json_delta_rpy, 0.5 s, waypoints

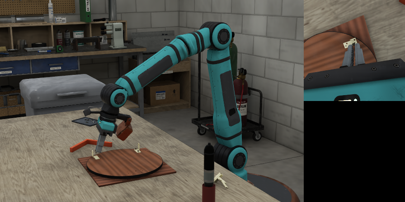R 731 80 51, 31 -4 -95, -14 -99 0, 6. Camera 1220 1724 644, -39 -89 -23, -91 41 -2

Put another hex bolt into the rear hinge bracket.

{"arm": {"position": {"x": 0.2, "y": 1.2, "z": -5.4}, "rotation": {"roll": -0.4, "pitch": 0.1, "yaw": 0.2}, "grip": 0.03}}
